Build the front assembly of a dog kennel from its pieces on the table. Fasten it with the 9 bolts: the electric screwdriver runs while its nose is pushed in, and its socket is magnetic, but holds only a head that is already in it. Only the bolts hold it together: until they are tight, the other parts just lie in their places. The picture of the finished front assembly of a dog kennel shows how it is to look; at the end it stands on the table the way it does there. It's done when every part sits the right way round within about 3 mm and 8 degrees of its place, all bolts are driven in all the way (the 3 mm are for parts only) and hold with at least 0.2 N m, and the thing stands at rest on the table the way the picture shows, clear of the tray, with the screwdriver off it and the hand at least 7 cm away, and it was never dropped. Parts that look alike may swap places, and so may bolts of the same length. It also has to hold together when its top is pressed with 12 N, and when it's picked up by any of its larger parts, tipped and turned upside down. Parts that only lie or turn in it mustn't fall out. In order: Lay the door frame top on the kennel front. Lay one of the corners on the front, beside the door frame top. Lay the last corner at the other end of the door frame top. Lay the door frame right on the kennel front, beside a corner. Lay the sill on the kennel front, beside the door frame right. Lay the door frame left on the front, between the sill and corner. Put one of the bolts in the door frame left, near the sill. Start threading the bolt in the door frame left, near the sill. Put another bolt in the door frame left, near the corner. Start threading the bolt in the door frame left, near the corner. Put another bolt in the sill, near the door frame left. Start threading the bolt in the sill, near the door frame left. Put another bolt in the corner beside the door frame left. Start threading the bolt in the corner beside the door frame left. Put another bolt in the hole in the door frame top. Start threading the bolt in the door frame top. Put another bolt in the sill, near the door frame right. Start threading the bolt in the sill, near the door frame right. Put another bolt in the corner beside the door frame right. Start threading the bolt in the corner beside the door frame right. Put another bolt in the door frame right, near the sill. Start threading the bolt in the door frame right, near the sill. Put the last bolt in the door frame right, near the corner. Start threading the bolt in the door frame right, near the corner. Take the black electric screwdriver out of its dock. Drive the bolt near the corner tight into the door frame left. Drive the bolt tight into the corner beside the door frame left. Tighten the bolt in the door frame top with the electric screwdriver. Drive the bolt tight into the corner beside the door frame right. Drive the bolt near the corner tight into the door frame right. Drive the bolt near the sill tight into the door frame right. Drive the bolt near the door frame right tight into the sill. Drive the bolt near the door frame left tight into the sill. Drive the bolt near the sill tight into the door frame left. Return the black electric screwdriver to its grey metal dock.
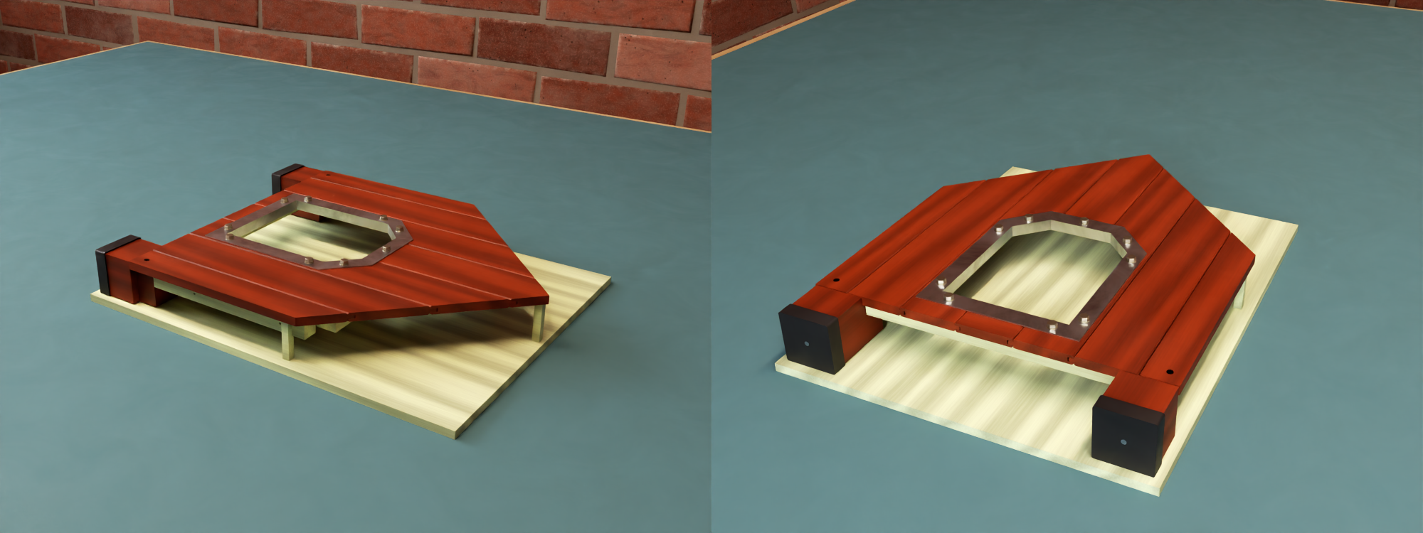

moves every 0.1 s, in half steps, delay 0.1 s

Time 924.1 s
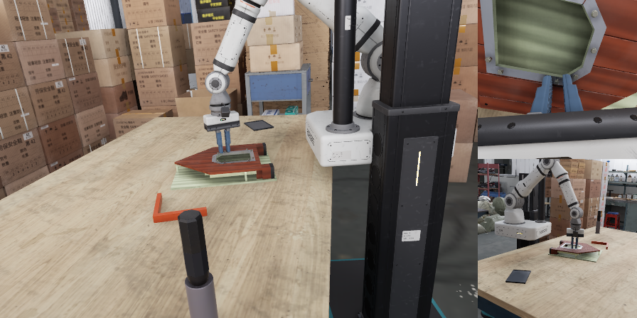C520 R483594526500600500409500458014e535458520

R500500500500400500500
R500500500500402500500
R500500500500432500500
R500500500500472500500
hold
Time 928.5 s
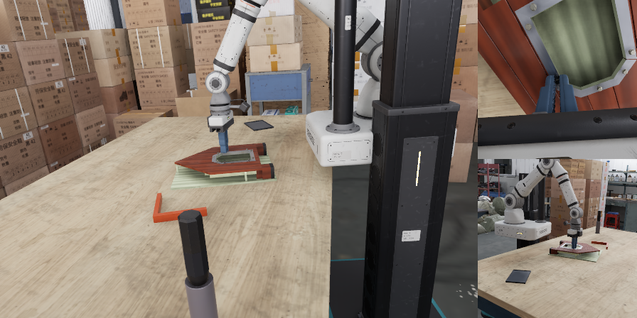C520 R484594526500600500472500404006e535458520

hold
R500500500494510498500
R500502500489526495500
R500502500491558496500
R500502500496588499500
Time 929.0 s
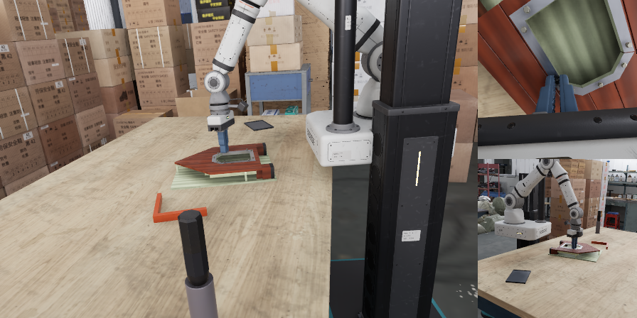C520 R484594526502600495459496409006e535459521

R500502500499604502500
R500502500500608500500
R500502500500608500500
R499502502500606500500
R500502500500606500500
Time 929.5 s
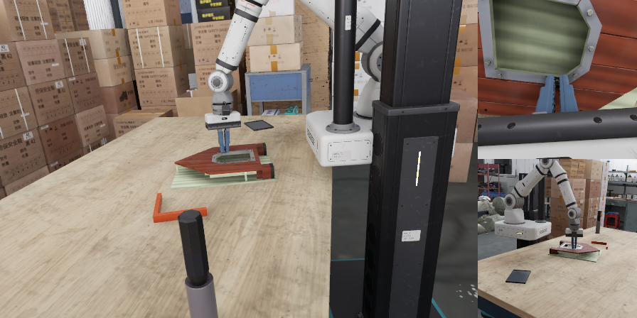C520 R483594526496600496402495481006e536458522

R500502500498606499500
R500502500500606500500
R500502500500608500500
R500502500498608499500
R502502501497606501500
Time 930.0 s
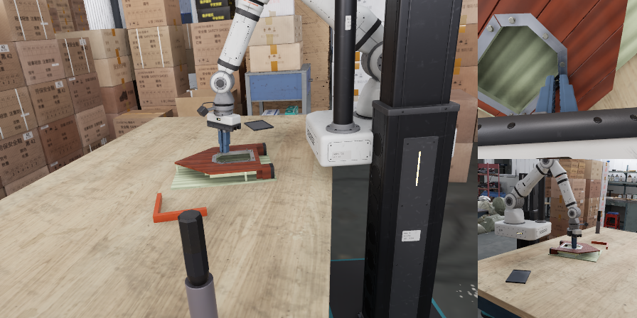C520 R483594526494600501437495577006e536457519

R502502501500606500500
R502502501500608500500
R502502501498608499500
R502502501498606499500
R502502501500606500500
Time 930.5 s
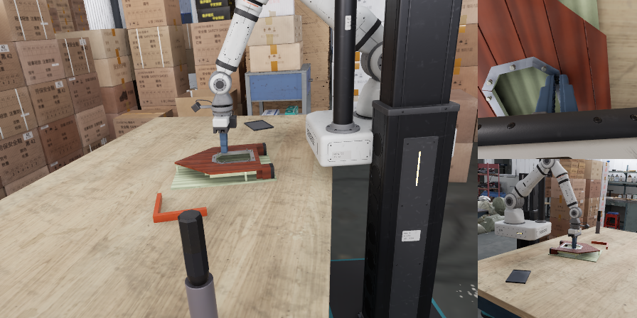C520 R484594526497600505520495598006e536457518

R502500501500608500500
R502500501500608500500
R500500500498608499500
R502500501499608502500
R502500501499608502500
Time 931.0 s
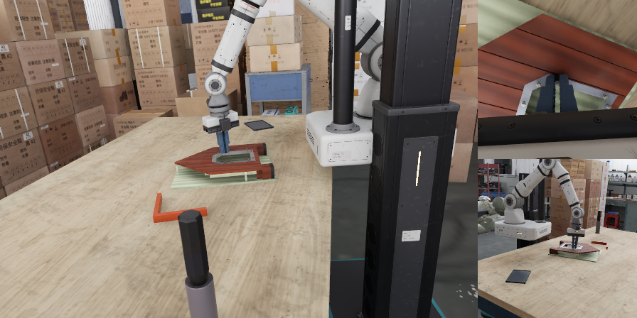C520 R484594526503600506596495529006e534459518

R500500500499606502500
R500500500500606500500
R500500500500608500500
R500500500499608502500
R501500498499606502500
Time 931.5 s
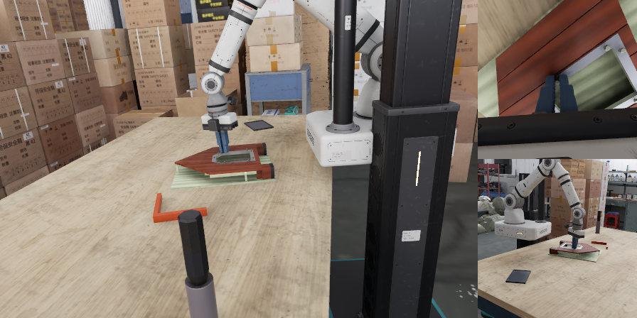C520 R484594526506600500577495436006e533460520

R499500497499606502500
R499500497500606500500
R499500497500602500500
R498500499499568502500
R498500499499528502500
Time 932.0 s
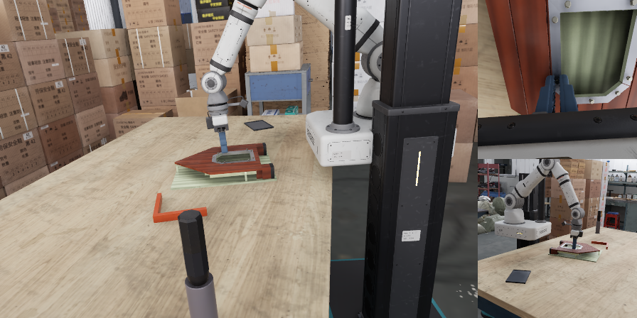C520 R484594526504600495501495400006e534460521

hold
hold
hold
hold
hold
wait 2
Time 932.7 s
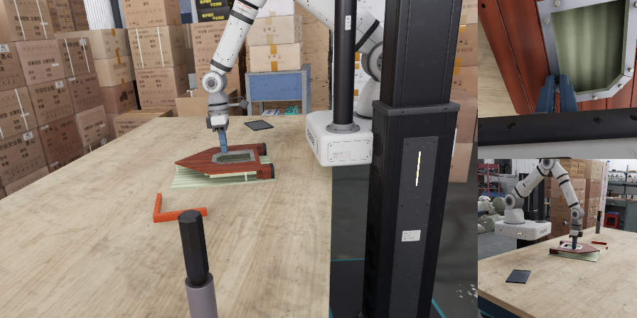C520 R484594526504600495498495400006e534460521

hold
R500500500502494504514
R500498500508486510508
R498498499508484510500
hold
hold
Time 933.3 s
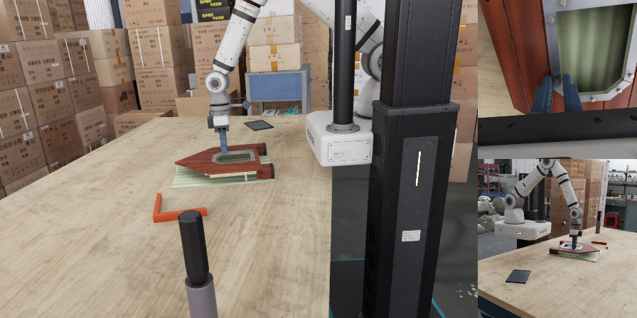C520 R484594525500600500506500400014e535458520

hold
hold
hold
hold
hold
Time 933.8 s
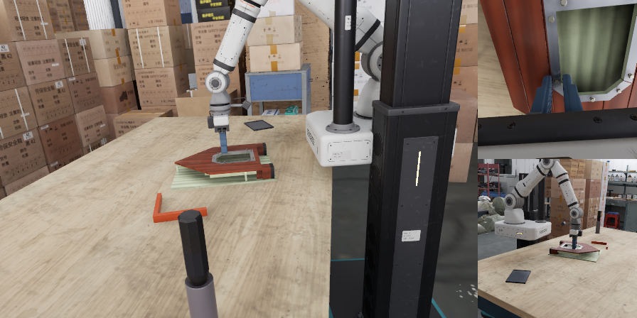C520 R484594526500600499506499400014e535458520

hold
hold
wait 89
R502498501
R502492501502500501500
R500482500
